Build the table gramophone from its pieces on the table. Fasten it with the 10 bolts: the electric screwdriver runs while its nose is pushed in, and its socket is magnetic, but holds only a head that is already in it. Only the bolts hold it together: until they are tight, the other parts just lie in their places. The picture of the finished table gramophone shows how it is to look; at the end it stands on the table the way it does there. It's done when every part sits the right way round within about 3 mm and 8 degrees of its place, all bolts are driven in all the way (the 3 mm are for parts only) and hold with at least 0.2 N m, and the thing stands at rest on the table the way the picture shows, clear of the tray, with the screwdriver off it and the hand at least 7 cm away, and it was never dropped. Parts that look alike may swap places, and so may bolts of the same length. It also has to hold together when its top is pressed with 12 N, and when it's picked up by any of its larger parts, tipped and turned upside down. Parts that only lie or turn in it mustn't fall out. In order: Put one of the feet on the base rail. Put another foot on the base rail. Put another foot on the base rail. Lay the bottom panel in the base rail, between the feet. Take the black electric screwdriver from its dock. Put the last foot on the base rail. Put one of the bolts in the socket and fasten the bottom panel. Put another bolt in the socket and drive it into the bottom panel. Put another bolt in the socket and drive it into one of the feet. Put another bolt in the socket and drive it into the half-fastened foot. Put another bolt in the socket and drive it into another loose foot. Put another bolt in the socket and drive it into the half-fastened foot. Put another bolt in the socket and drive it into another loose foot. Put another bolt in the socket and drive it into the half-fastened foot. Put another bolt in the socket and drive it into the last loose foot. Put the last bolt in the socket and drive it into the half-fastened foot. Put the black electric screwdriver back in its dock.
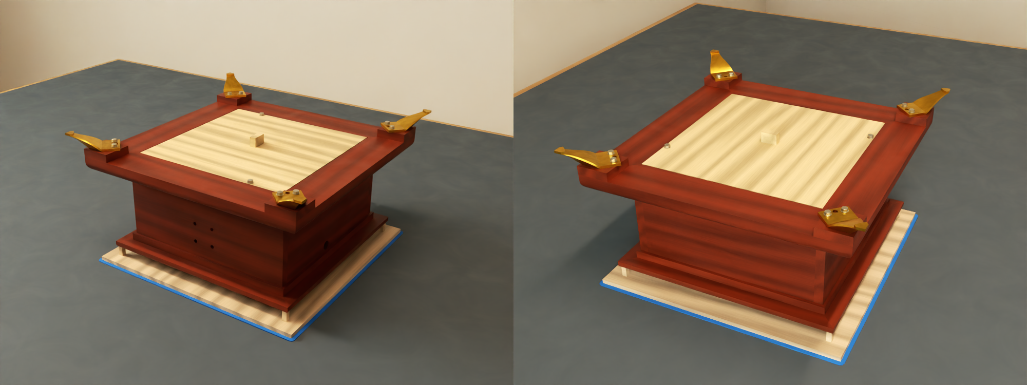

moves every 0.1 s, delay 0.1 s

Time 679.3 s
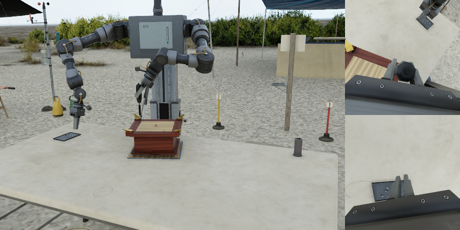C514 R341653764480597484485481403009e330533802 L443598746442582495492500600031e543549735

R462516524516490513500
R470515518513492510500 L501499500
R479515513509495508500
R488516508505497505500
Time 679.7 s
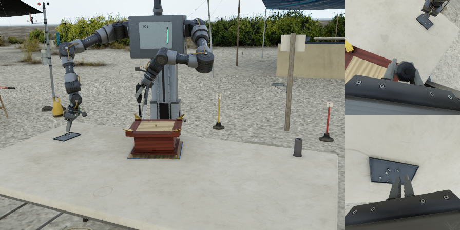C514 R328659772467595498498498400009e334537797 L443598746442582495492500600031e543549735

R495515505503499502500
R499512503 L500499501500499500500
R500508501
hold
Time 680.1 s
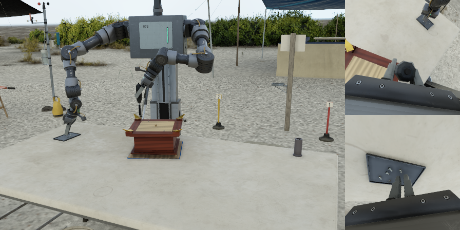C514 R327664774466594501499500400009e337541796 L443598746442582495491500600031e543549735

hold
hold
hold
hold
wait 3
